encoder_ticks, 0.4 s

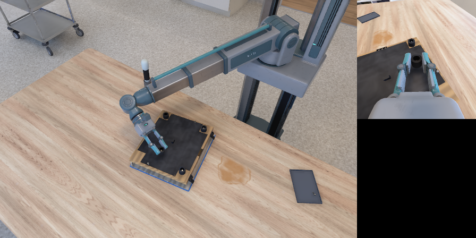R joints 27 81 149 150 64 -99 74, 764 -144 124, 21 89 -41, 98 -22 3, 26. Torso joints 605. Base. Camera 1216 299 1032, -52 -40 -76, -59 80 -2
2360,2971,149,150,2772,925,2889,26,605,0,0,2048

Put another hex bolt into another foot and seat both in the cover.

2275,2992,116,116,2675,944,2892,0,605,0,0,2048
